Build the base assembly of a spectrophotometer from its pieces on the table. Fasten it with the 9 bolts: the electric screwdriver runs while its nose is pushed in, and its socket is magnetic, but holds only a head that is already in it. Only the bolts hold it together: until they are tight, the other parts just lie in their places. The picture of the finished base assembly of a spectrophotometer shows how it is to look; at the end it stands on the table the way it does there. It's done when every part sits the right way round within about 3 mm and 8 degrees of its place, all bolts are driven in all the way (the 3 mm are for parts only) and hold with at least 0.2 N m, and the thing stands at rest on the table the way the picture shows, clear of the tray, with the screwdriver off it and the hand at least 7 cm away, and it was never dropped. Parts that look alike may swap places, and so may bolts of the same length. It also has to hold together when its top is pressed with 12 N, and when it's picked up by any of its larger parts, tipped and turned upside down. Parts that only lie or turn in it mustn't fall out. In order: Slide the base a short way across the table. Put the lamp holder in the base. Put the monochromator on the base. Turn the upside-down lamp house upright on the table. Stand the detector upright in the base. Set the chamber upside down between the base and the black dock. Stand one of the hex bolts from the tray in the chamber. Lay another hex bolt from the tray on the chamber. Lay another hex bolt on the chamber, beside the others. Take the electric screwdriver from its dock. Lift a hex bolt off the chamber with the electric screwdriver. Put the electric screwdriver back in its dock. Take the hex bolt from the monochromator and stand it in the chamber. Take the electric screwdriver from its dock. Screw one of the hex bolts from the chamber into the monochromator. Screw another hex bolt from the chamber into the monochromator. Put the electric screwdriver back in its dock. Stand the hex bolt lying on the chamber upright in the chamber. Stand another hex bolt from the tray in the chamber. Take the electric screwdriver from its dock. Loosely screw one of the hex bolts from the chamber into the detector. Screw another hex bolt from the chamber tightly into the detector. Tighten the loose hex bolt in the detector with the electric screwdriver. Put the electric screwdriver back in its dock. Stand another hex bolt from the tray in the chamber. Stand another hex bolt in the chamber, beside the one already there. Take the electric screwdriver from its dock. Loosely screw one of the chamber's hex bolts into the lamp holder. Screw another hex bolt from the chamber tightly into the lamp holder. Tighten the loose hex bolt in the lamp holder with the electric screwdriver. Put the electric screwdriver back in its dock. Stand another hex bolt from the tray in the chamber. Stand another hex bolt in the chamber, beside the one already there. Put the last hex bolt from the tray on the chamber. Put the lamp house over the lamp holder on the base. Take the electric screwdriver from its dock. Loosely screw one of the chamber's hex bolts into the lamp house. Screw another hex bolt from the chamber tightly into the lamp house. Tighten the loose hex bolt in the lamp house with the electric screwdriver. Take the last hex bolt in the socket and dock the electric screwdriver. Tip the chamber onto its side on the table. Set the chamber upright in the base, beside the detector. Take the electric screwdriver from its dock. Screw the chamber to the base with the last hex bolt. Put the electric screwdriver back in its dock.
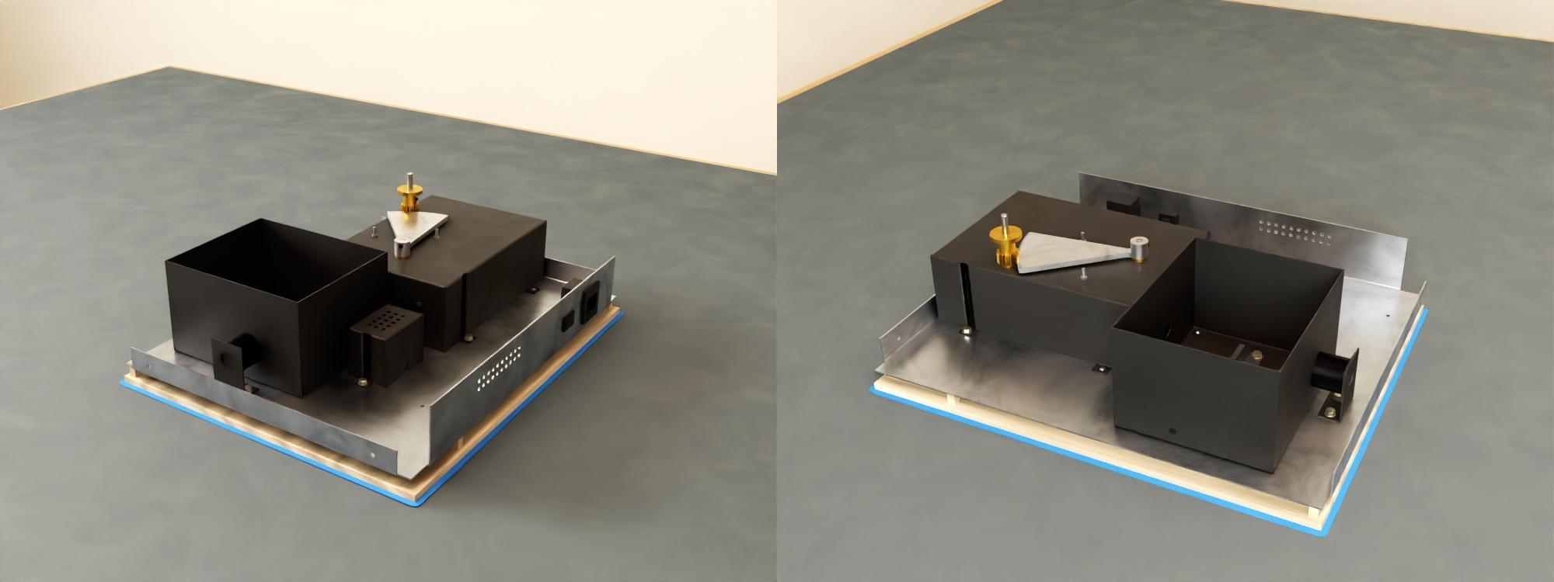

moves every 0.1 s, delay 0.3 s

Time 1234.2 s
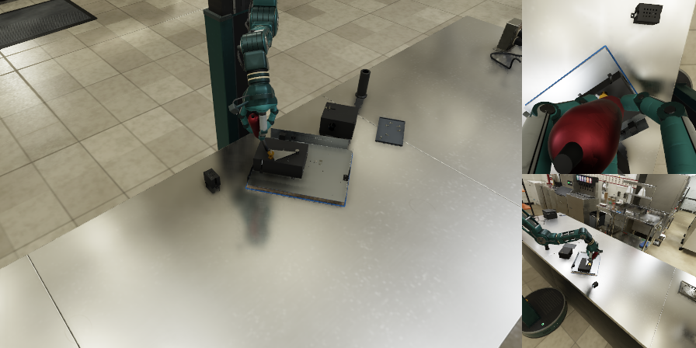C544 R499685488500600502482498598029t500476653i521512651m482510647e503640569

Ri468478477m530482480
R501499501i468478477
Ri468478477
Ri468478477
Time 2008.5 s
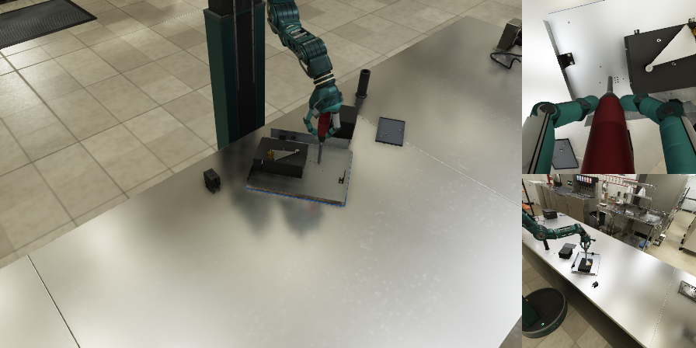C544 R547694499502600499444502583028t500478652i520512652m481511652e519640578

Ri462491478m535490479
Ri462491478m535490479
Ri462491478m535490479
Ri462491478m535490479
R501498500i462491478m535490479
Ri462491478m535490479
Ri462491478m535490479
R500499501i462491478m535490479
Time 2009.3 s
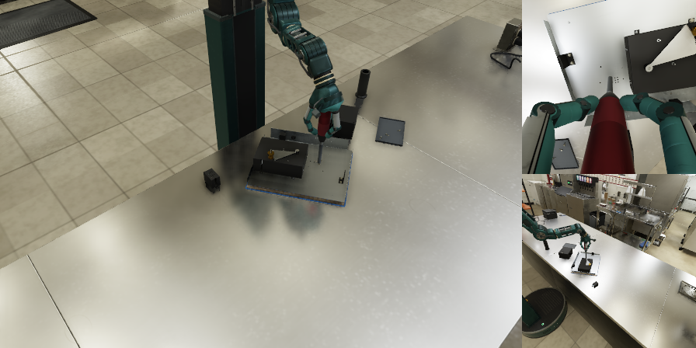C544 R548694499502600499444502583028t500478652i520512652m481511652e519640578

Ri462491478m535490479
Ri462491478m535490479
Ri462491478m535490479
Ri462491478m535490479
Ri462491478m535490479
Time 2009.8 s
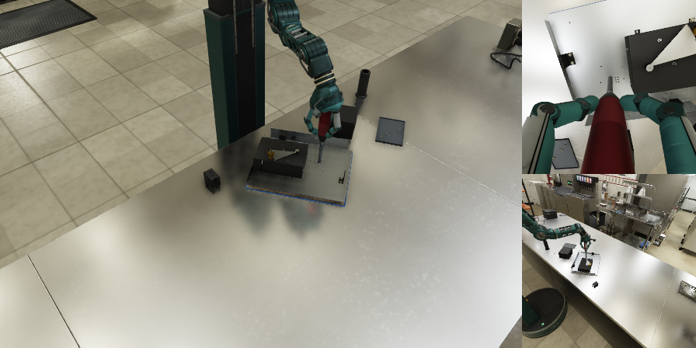C544 R548694499502600499444502583028t500478652i520512652m481511652e519640578

Ri462491478m535490479
R500501500i462491478m535490479
R500502500i462491478m535490479
Ri462491478m535490479
R500500501500499500500i462492478m535490479
Ri462491478m535490479
Ri462491478m535490479
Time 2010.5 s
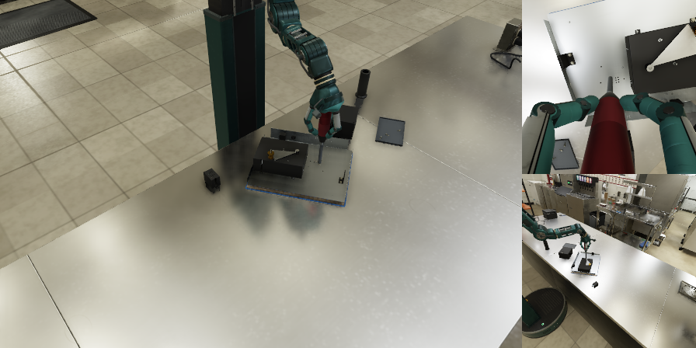C544 R548695499502600499444502583028t500478652i520512652m481511652e519640578

Ri462491478m535490479
Ri462492478m535490479
Ri462491478m535490479
Ri462491478m535490479
Ri462491478m535490479
Ri462492478m535490479
R499498500i462492478m535490479
R499497501i462491478m535490479
R499497500i462491477m535490479
